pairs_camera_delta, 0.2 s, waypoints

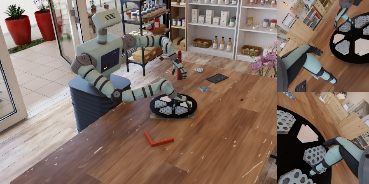R 270 105 1777, 8 86 50, 99 -4 -10, 81, tips 12 -10 103, 18 89 104, 3 90 105. L 278 -114 1959, 7 87 48, -69 -30 65, 81, tips 13 11 103, 18 -89 104, 3 -89 105. Base. Camera 1007, -7 -87 -48

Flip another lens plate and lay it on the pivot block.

R: position x=-1 y=-13 z=-7 thumb thumb_x=+0 thumb_y=+0 thumb_z=+0 index index_x=+0 index_y=-1 index_z=+0 middle middle_x=+0 middle_y=+0 middle_z=+0 | L: position x=+0 y=+0 z=+0 thumb thumb_x=+0 thumb_y=-1 thumb_z=+0 middle middle_x=+0 middle_y=+0 middle_z=+0 | base forward=+0 left=+0 turn_left=+0.0
